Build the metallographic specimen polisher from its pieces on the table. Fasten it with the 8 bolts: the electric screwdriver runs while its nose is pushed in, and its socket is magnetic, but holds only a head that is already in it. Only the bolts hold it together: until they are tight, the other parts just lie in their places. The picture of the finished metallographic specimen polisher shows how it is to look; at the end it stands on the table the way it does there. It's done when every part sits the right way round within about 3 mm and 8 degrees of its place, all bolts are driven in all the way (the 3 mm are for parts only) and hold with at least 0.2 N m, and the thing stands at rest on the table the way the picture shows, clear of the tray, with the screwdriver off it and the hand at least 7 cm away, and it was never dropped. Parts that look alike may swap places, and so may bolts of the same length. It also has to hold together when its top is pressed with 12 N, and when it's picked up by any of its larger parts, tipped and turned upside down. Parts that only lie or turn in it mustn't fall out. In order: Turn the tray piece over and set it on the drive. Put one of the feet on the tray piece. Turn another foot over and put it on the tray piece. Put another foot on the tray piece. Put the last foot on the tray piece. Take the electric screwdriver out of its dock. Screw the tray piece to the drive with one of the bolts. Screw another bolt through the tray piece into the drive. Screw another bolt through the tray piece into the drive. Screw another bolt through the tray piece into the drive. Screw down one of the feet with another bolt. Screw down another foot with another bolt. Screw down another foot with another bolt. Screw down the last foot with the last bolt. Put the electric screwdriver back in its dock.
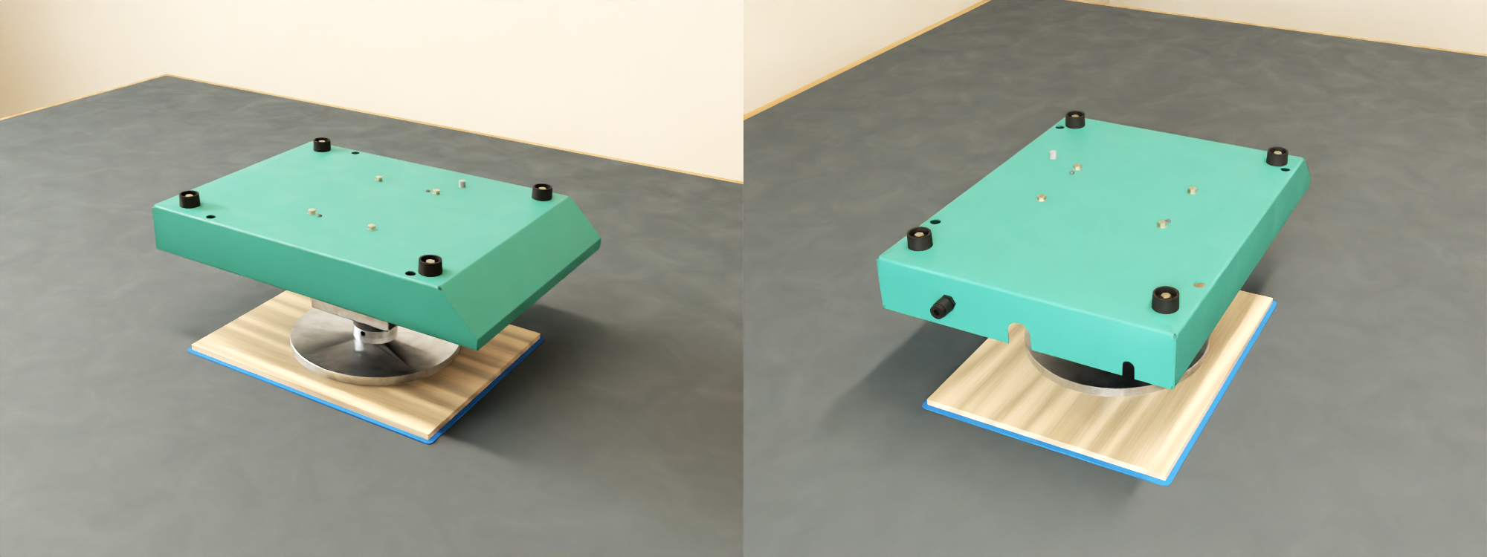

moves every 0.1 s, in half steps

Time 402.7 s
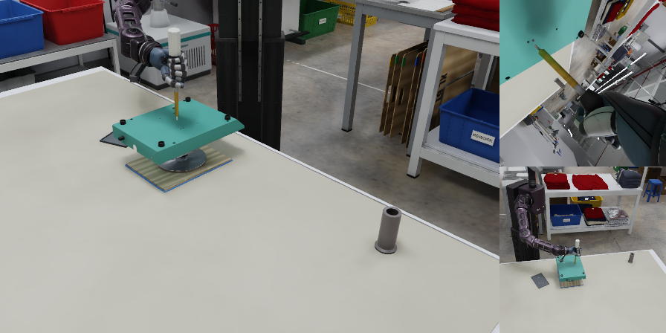C532 R458610522522509403596517523000t529553586i517531558m504529558r493526555l482525553e415586622

R504520504
R502508504
R502500502500500500500
hold
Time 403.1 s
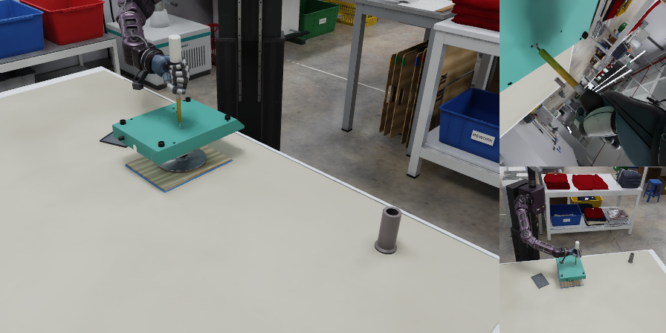C532 R459614522521507403596514522000t529553586i517531558m505529558r493526555l482525553e417589623

hold
hold
Rr498511489
hold
hold
Rl499510485
Ri502507489
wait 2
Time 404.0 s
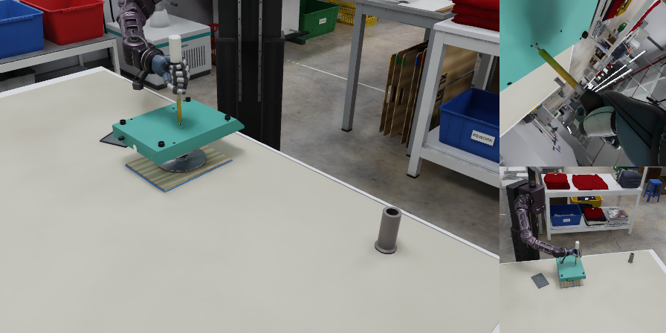C532 R459614522521507403596514522000t530553586i517531558m505529558r492526555l482525553e417589623

Ri501507489
R504498500
R504500498500502500500
R506502495
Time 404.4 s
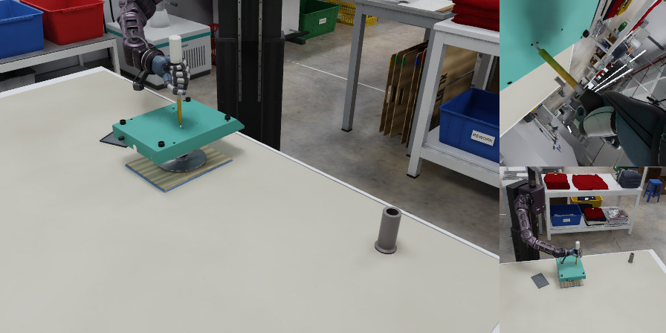C532 R459614521521507402597514522000t530553586i517531558m505529558r492526555l482525553e418589622

R504504498
R504502500
R502502502
Rr499511489
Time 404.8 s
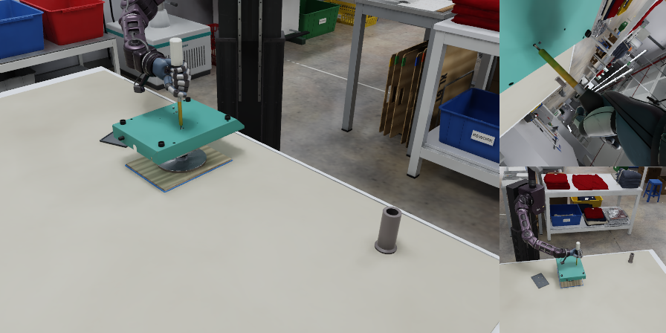C532 R460615520521507402597514521000t530553586i517531558m505529558r492526555l482525553e419590622

R502500502
R502502504
R500502504i500507489
R500502500
R500502498
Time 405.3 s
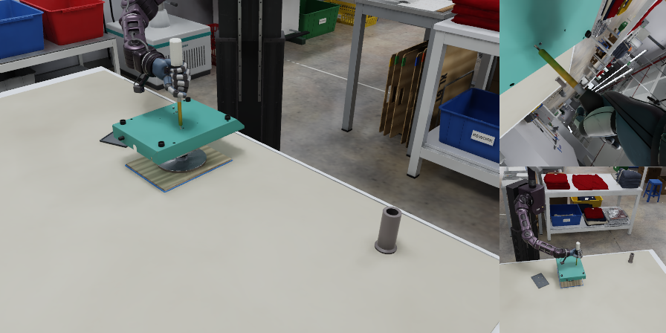C532 R459616520520507402597514521000t529553586i516531558m505529558r493526555l482525553e419590621

R506502499m500510490
hold
R505496506
R501496506
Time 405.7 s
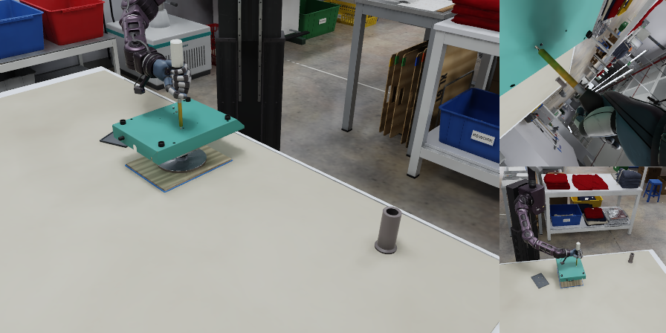C532 R460616520520507402597514521000t529553586i516530558m505529558r493526555l482525553e419590621

hold
R502498502
hold
hold
Ri501507489
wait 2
R502500502
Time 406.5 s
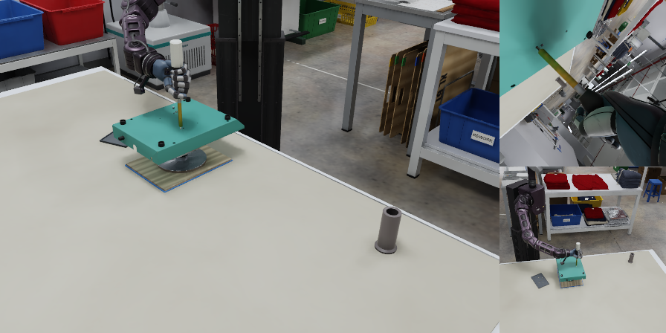C532 R460616520521507402597514521000t529553586i517530558m505529558r493526555l482525553e419590621

R502504502
R502508502
R502508502
R502510502
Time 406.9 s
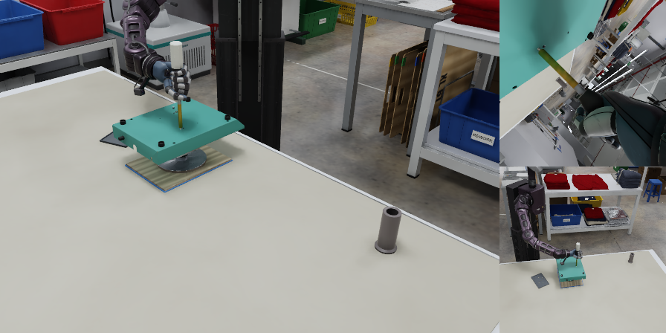C532 R460617520521507402597514521000t529553586i517530558m505529558r493526555l482525553e420591621

hold
hold
hold
R500508504r499511488
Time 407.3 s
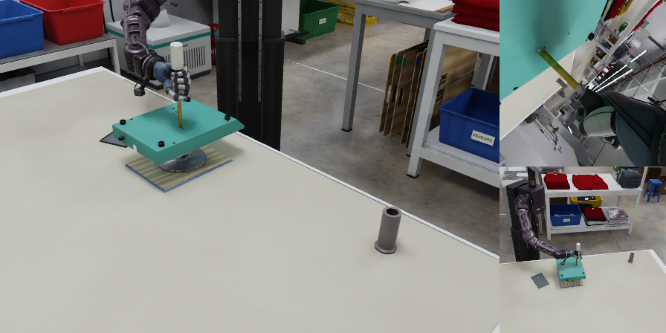C532 R460618520521508402597514522000t529553586i517530558m505529558r492526555l482525554e421590621

hold
R502506502
hold
R502506504
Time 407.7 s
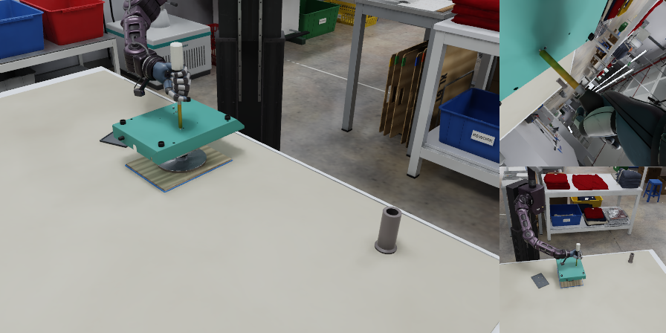C532 R460618520521508402597514522000t529553586i517530558m505529558r493526555l482525554e421591621

R502508504l499509484
hold
hold
hold
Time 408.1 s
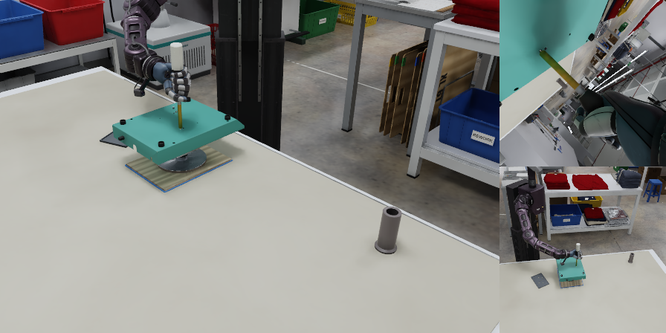C532 R460618520521507402597514522000t529553586i517530558m505529558r493526555l482525553e421591621

hold
Ri502508490
R502508502m500510489
Rl499510484
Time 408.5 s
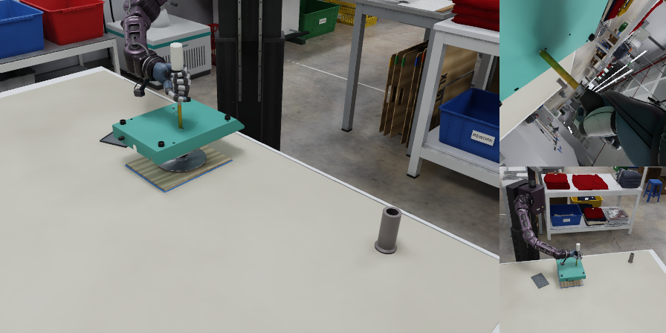C532 R460618520521507402597514522000t530553586i517531558m505529558r493526555l482525553e421591621

hold
hold
Ri501508490
R502508504r498511489
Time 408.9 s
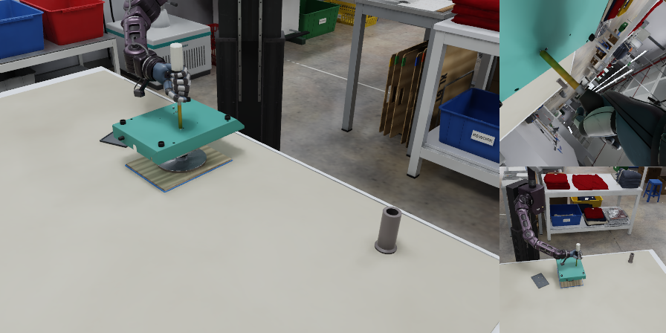C532 R460618520521508402597514522000t530553586i517531558m505529558r493526555l482525553e421591621

Rl500510484
hold
hold
hold
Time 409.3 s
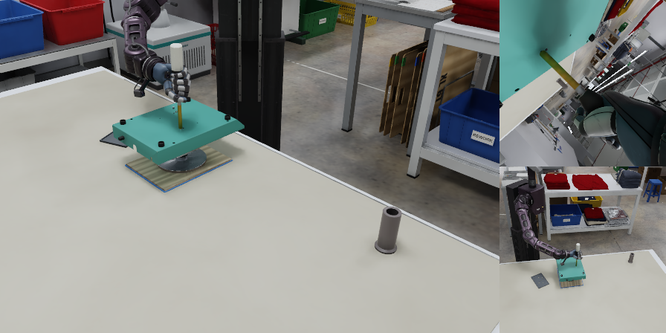C532 R460619520521507402597514522000t530553586i517531558m505529558r492526555l482525553e421591621

Rr499511489
R502508502
hold
hold
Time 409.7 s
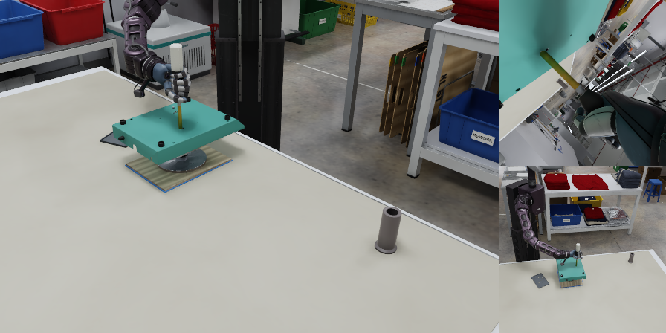C532 R460619520521508402597514522000t530553586i517531558m505529558r492526555l482525553e421591621

Ri501508489m499510490
hold
R504508504
Rm500510490
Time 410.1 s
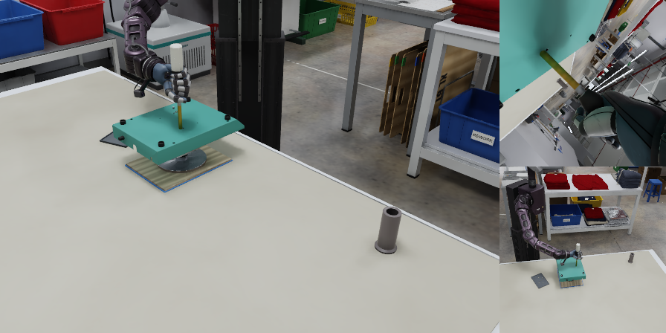C532 R460619520521508402597514522000t530553586i517531558m504529558r492526555l482525553e421591621

hold
hold
hold
Ri500508489
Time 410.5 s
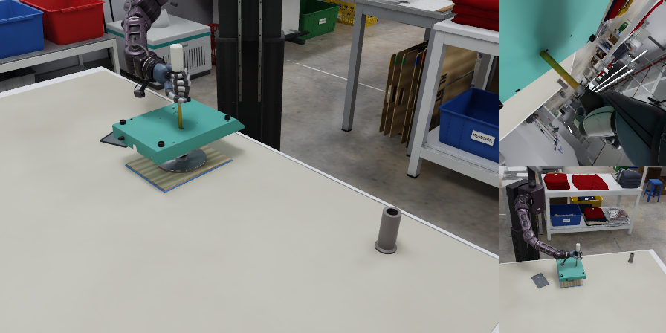C532 R460619520521508402597514522000t530553586i517531558m504529558r492526555l482525553e421591621

hold
hold
hold
hold
